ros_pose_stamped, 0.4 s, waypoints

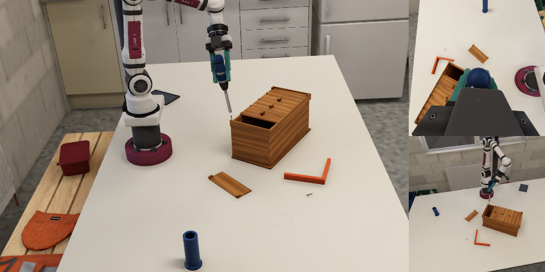R 285 -38 302, 5 -55 -83, -97 16 -17, 33. Camera 363 -1603 975, -8 87 -49, 100 5 -8
pose: {position: {x: 0.2845, y: -0.0383, z: 0.3024}, orientation: {x: 0.600, y: -0.746, z: 0.240, w: 0.161}}
gripper: {position: 0.0333}

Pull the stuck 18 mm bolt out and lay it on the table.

pose: {position: {x: 0.2798, y: -0.0365, z: 0.3022}, orientation: {x: 0.441, y: -0.859, z: 0.190, w: 0.176}}
gripper: {position: 0.0003}
